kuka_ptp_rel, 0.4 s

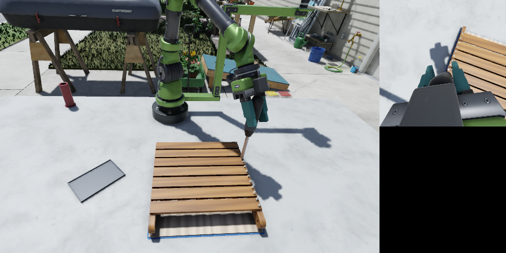R joints -35 3 0 114 -15 36 0, 371 251 224, 46 27 -85, 50 -87 0, 38. Camera 838 10 551, -80 8 -60, 7 100 5

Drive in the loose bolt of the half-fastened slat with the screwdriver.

PTP_REL {A1 1.09, A2 2.08, A3 -0.40, A4 -3.11, A5 1.34, A6 1.07, A7 -2.96}
GRIP(0.1)
